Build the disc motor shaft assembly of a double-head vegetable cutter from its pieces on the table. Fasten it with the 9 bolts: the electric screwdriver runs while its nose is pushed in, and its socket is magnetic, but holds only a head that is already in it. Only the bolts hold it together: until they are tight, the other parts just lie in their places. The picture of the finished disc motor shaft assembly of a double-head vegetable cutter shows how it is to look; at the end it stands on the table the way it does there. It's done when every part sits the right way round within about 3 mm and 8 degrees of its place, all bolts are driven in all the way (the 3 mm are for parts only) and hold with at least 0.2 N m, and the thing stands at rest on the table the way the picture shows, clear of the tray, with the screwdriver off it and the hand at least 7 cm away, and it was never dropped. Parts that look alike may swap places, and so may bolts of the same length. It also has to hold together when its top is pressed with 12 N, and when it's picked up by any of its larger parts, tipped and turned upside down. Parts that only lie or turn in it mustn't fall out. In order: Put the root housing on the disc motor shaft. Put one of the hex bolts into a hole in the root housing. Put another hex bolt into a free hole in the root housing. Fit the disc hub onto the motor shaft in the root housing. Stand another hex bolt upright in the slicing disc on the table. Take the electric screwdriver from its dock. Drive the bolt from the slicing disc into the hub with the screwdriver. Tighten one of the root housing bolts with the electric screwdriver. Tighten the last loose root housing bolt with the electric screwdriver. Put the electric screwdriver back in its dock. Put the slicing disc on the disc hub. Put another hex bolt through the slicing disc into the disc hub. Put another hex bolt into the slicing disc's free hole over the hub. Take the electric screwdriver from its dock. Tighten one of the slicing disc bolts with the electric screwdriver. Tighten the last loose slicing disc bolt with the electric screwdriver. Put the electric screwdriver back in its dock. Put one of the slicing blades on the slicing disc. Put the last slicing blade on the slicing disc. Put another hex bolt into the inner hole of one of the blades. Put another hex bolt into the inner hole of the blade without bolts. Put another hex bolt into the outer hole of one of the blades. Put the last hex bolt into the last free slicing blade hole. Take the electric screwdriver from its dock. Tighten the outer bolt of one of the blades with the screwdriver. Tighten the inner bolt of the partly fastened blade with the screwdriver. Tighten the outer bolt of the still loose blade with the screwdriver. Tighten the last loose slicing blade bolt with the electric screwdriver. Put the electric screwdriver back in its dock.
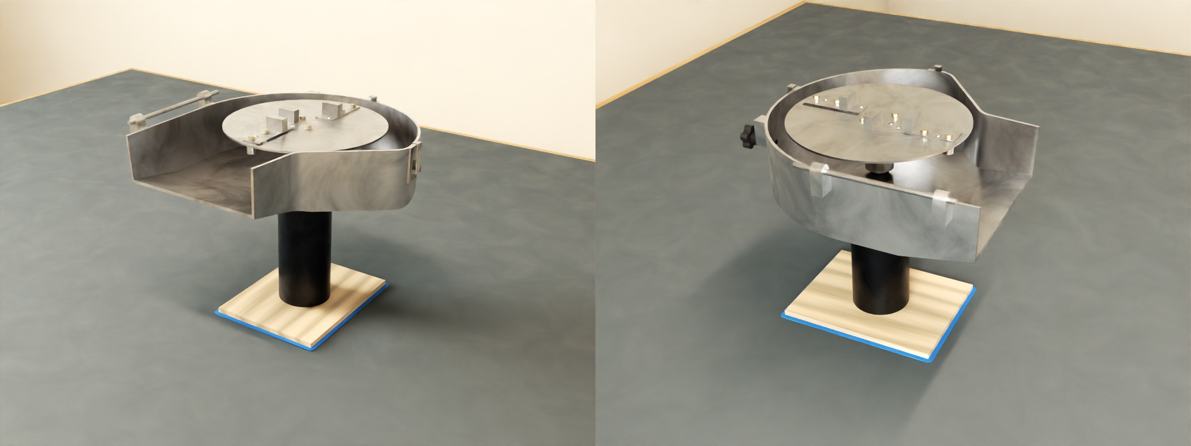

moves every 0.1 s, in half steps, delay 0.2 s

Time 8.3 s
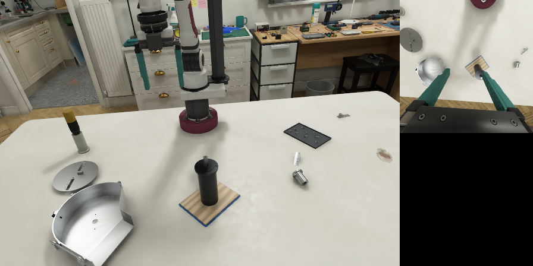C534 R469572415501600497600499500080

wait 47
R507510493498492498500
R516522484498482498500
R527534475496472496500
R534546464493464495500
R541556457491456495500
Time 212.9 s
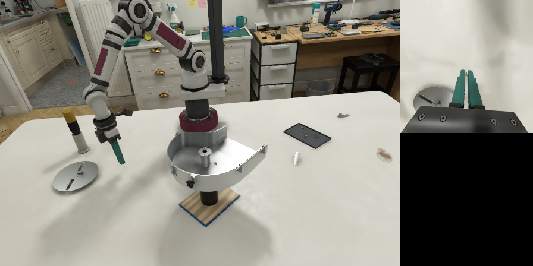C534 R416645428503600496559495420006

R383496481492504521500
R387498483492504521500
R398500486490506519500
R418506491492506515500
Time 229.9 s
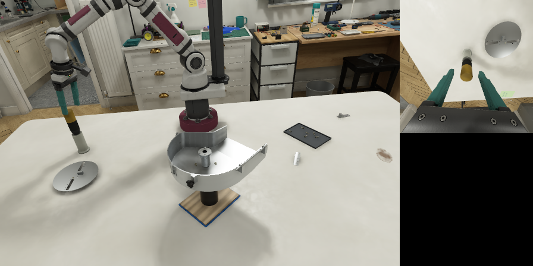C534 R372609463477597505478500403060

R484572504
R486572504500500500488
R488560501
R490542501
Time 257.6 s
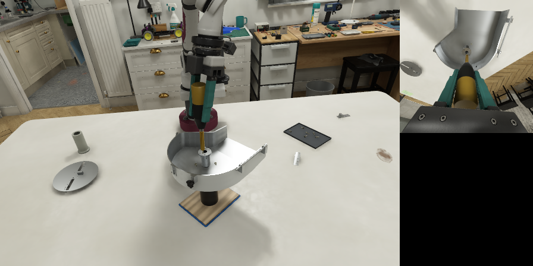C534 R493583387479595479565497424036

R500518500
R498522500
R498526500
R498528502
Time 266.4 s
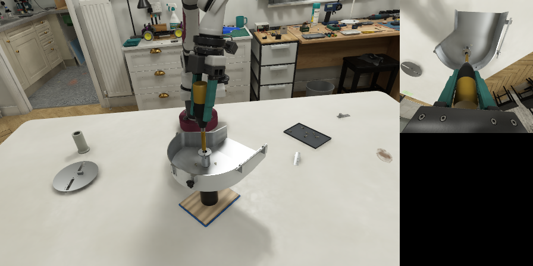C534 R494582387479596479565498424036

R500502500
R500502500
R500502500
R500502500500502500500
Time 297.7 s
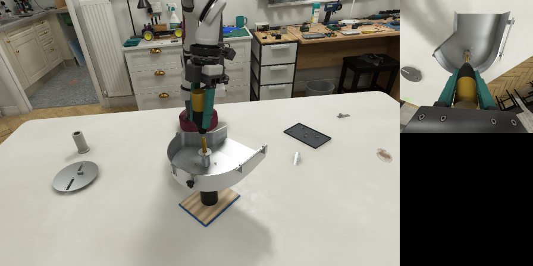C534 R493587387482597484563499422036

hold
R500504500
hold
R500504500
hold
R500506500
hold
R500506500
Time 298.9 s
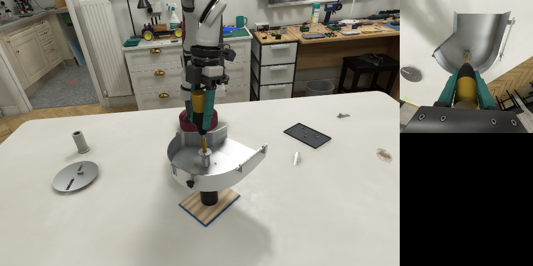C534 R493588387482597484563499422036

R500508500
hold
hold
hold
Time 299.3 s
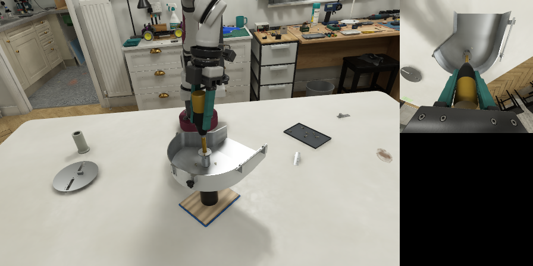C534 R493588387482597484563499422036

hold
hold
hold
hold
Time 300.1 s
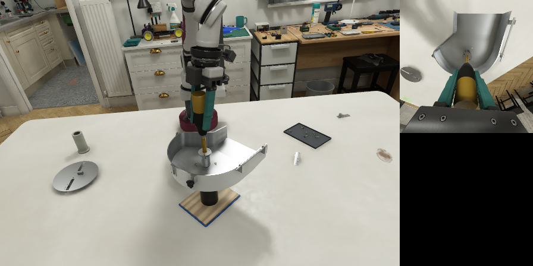C534 R493588387482597484563499422036

R500508500
hold
hold
hold
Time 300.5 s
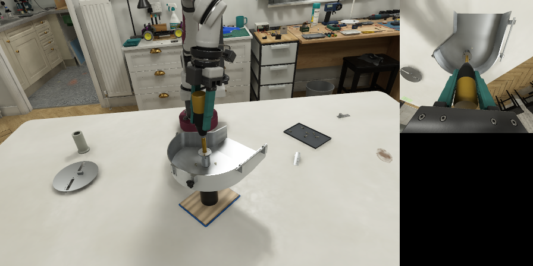C534 R493588387482597484563499422036

hold
hold
hold
hold
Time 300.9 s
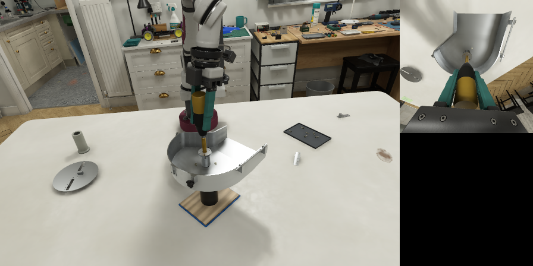C534 R493588387482597484563499422036

hold
hold
hold
R500506500
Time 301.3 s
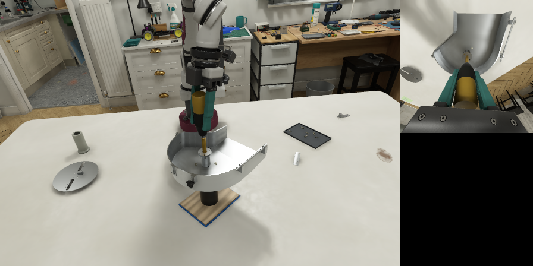C534 R493588387482597484563499422036

hold
R498506500
hold
hold
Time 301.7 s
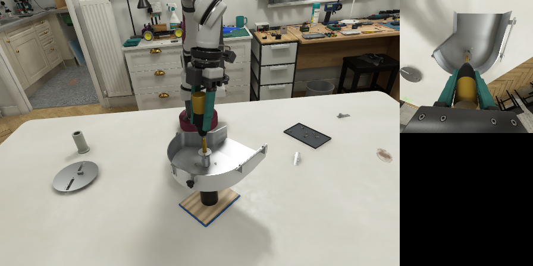C534 R493589387482597484563499422036

R500506500
hold
hold
hold
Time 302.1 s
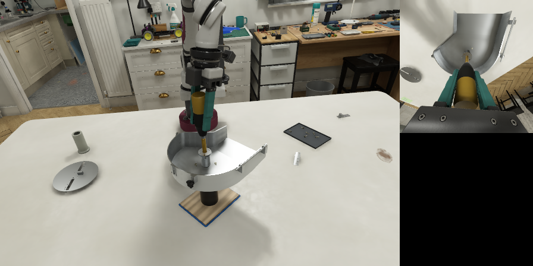C534 R493589387482597484563499422036

hold
hold
R500506500
hold
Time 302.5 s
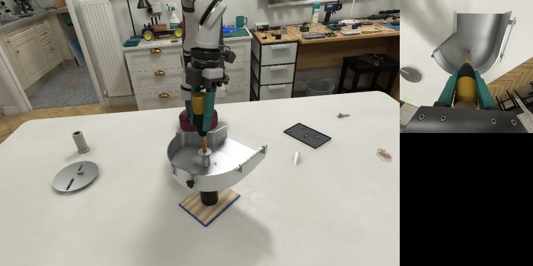C534 R493589387482597484563499422036

hold
R500506500
R500508500
hold
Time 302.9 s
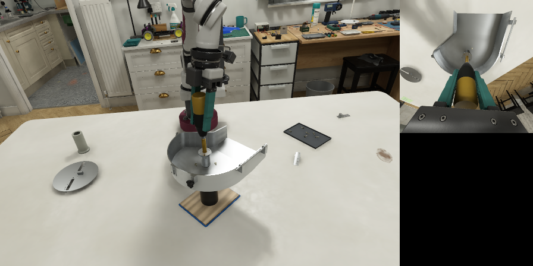C534 R493589387482597484563499422036

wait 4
R500508500
hold
hold
hold
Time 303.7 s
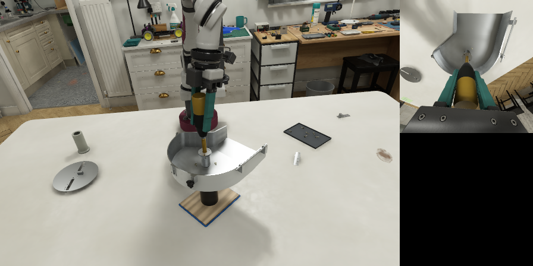C534 R493589387482597484563499422036

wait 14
R500506502
R500498502
R500490502
R500486500
R500482500
hold
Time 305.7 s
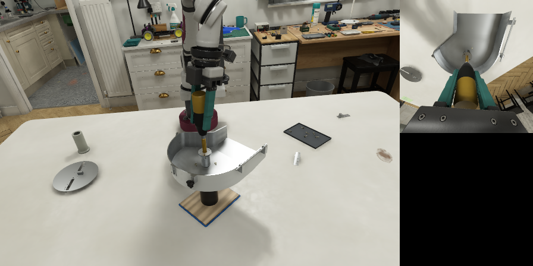C534 R493588387482597484563499422036

hold
hold
hold
hold
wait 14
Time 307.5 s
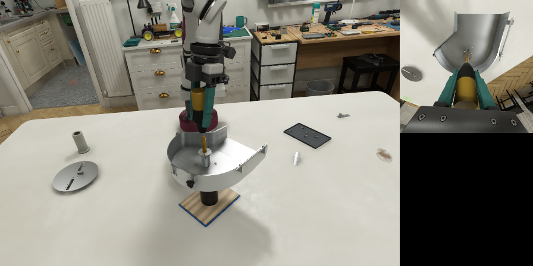C534 R493586387482597484563499422036

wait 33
R500490502
R500482500
R496480498
R490482497
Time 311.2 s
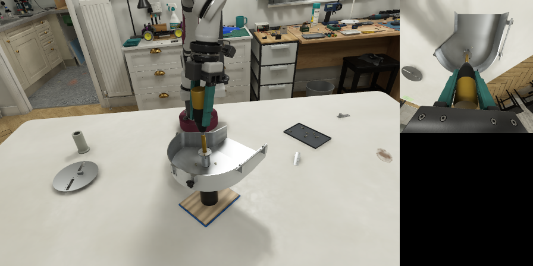C534 R493585387482597484563499422036

R482486498
R475492497
R473498497
R475504497
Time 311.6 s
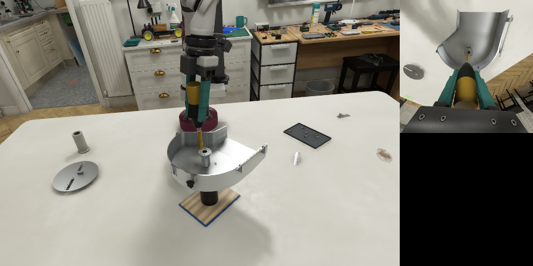C534 R490582387482597484563499422036

R480514498
R488524499
R494528501
R498528502
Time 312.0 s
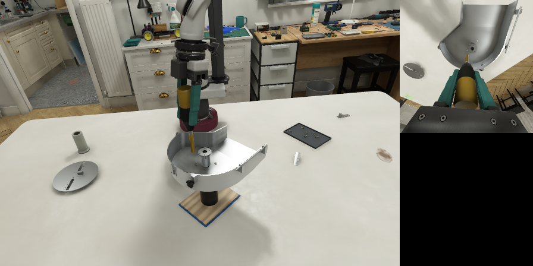C534 R485584386482597484563499422036

R502524502
R504520502
R504512502
hold
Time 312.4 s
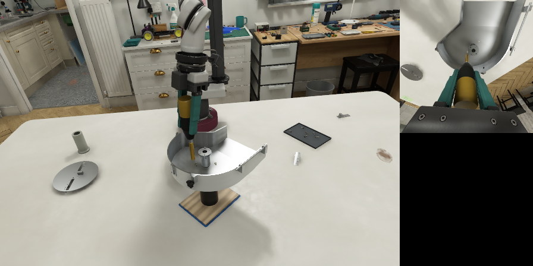C534 R485590387482597484563499422036

R500498500
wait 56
R502500502
R504504504
R504506504498500500500
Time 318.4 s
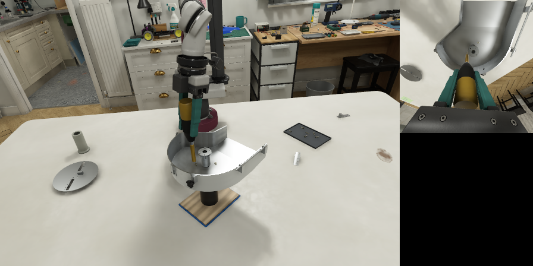C534 R485592387482597484563499422036

R502506502
R500506502
R500508500
R500506500
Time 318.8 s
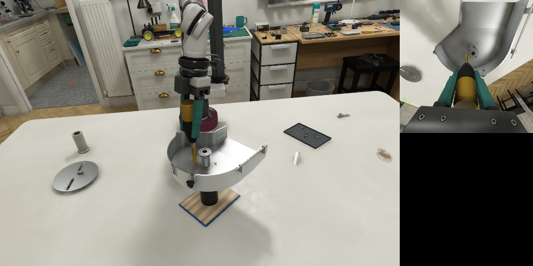C534 R486593387482597484563498422036

R500504500
R500504500
hold
R500504500
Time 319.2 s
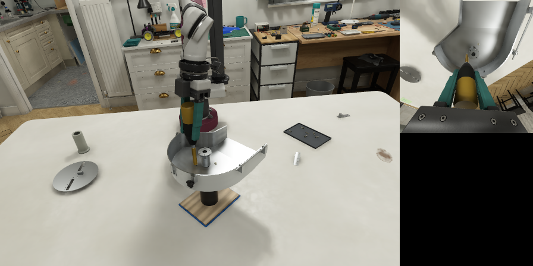C534 R486595387482597484563498422036

R500506500
R502506500
R502506500
R500506500
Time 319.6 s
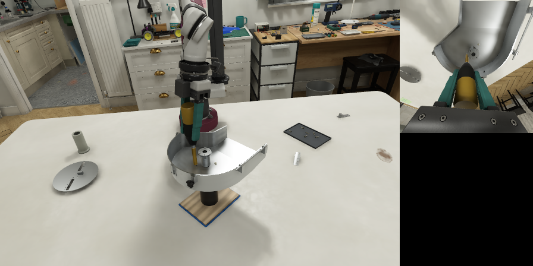C534 R486595387482597484563498422036

hold
R500506498
hold
R502508500
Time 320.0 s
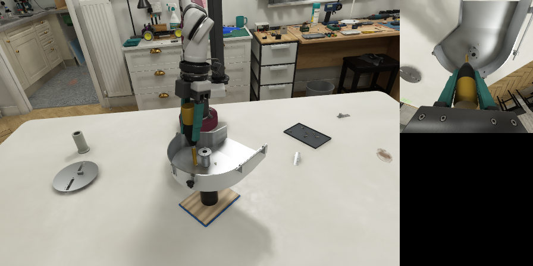C534 R486595387482597484563499422036

hold
R502508500
R502510500
hold
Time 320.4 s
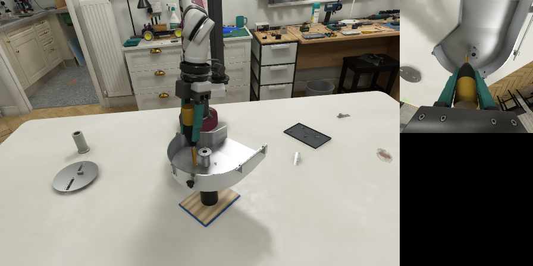C534 R486596387481597484563499422036

R502510500
R500512498
hold
hold
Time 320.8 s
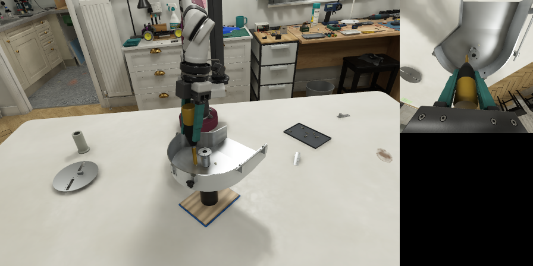C534 R486596388482597485563499422036

R500506498
hold
hold
hold
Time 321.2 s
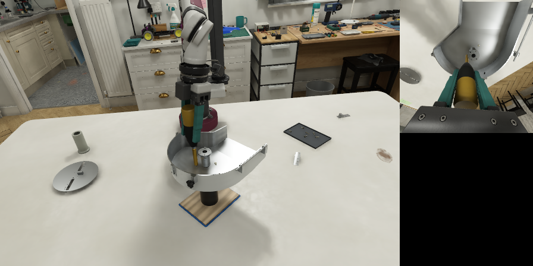C534 R486597387483597484563499422036

hold
hold
hold
hold
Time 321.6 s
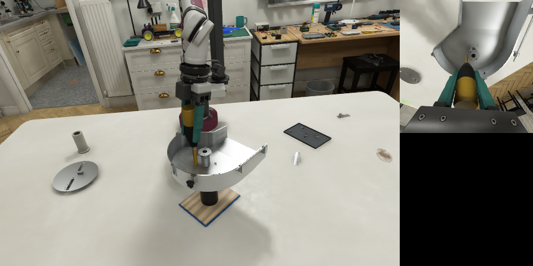C534 R486597387482597484563499422036

R498508498
hold
hold
hold
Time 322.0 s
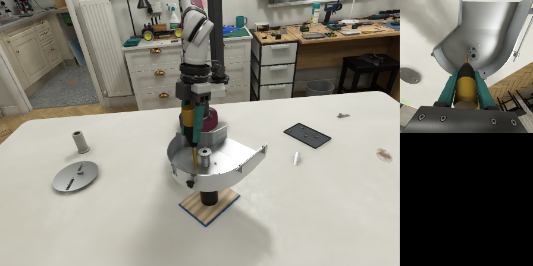C534 R486597387483597484563499422036

hold
hold
hold
hold
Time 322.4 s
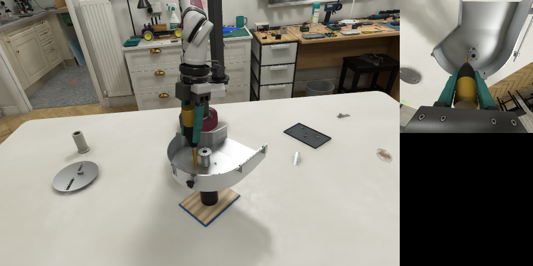C534 R486597387483597484563499422036

hold
hold
hold
R500506496
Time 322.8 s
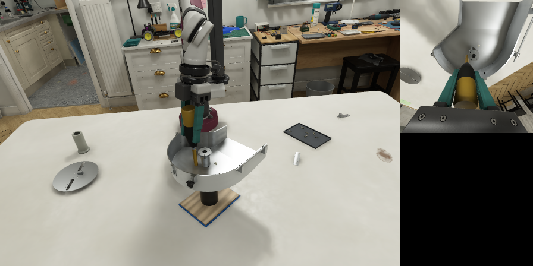C534 R486597387483597484563499422036

hold
hold
R500506498
hold
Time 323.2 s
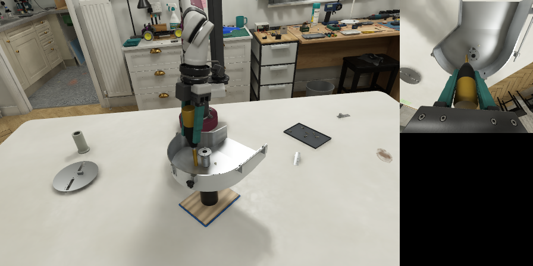C534 R486597387482597485563499422036

R500506498
hold
R498506498
hold
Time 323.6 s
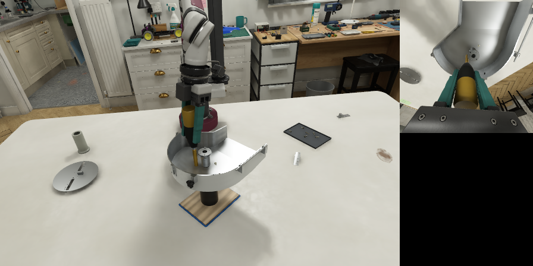C534 R486597387482597485563499422036

R500506498
hold
hold
hold
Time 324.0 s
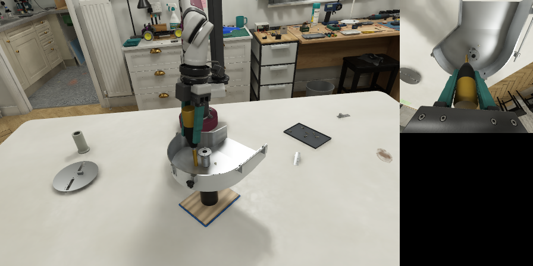C534 R486597387482597484563499422036

hold
hold
hold
hold
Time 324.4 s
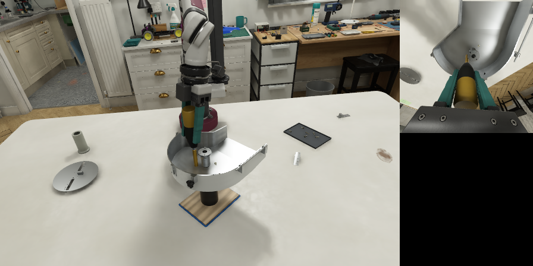C534 R486597387482597484563499422036

R500506498
hold
R500506498
hold
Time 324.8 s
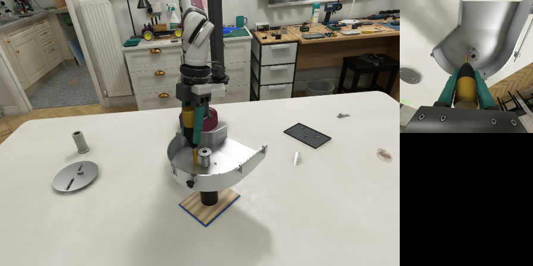C534 R486597387482597484563499422036

R500506498
hold
hold
hold
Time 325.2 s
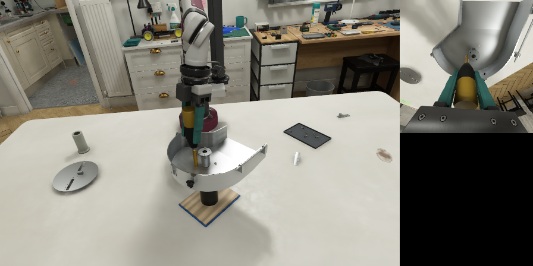C534 R486598387482597484563499422036

R498506498
hold
hold
R500506498
R500508498
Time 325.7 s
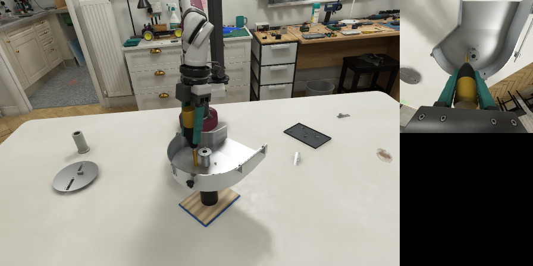C534 R486598387483597484563499422036

hold
hold
hold
hold
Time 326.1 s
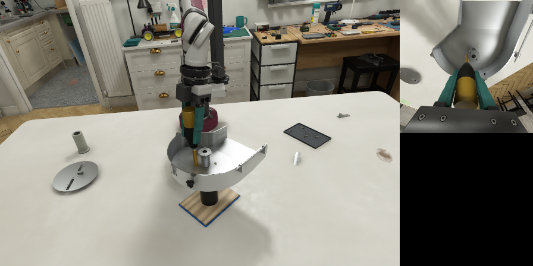C534 R486598387482597484563499422036

hold
hold
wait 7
R500498498
R500488498
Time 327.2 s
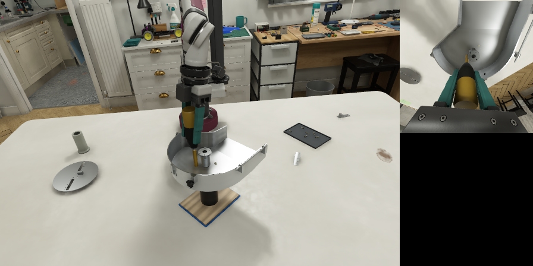C534 R486598387482597484563499422036

R498484498
R498480498
R500486498
hold
